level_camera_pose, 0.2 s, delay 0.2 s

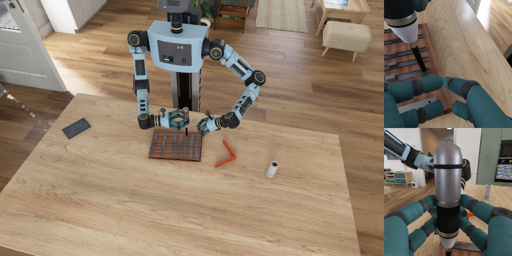R -42 994 883, 100 -2 6, 6 0 -100, 25, tips 18 -21 131, 19 21 130, -19 21 130, -19 -21 130. L 33 1087 911, -76 57 31, 37 0 93, 0, tips 2 -1 132, 19 -13 105, -19 -13 106, -19 13 106. Base. Camera 1166, 0 77 64, 100 1 0
R490748471600498506506500400025t500500500i500500500m500500500r500500500 L508772478424557531537500593000t500500500i500500500m500500500r500500500 B500500500

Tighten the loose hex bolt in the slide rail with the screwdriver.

R489749471600498506506499400010t501519493i500468484m500468483r500530485 Lt500500499
